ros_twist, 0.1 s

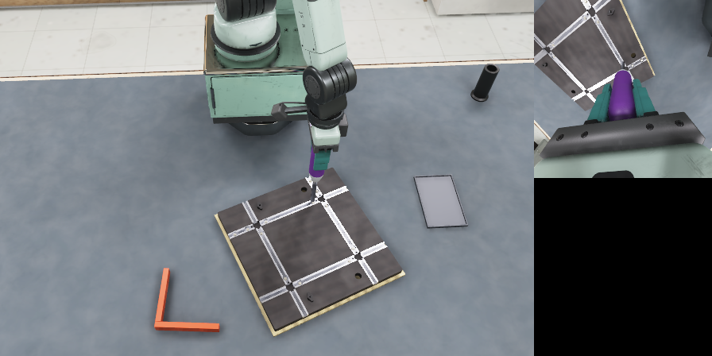R 321 114 193, 0 0 -100, -100 -4 0, 34. Camera 1001 -31 1071, -58 3 -81, 5 100 0

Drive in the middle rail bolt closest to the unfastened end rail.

twist: {linear: {x: 0.000, y: 0.000, z: 0.000}, angular: {x: 0.00, y: 0.00, z: 0.00}}
gripper: {position: 0.025}
